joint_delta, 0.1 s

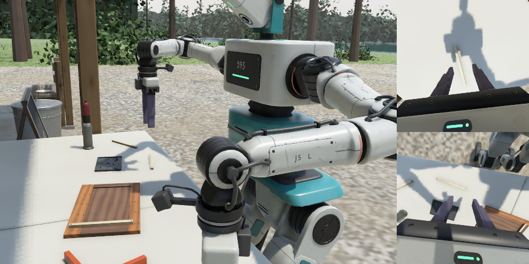R joints 127 77 -121 127 99 -89 48, 339 -328 938, 0 1 -100, 0 100 1, 56. L joints 63 73 -68 81 83 -85 -17, 449 518 828, 0 0 -100, -40 -92 0, 56. Torso joints 330. Base. Camera 656 948 1257, -36 -90 -26, -93 37 2

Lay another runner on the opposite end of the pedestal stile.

R500498500500500499502500 L496508504485504503522500
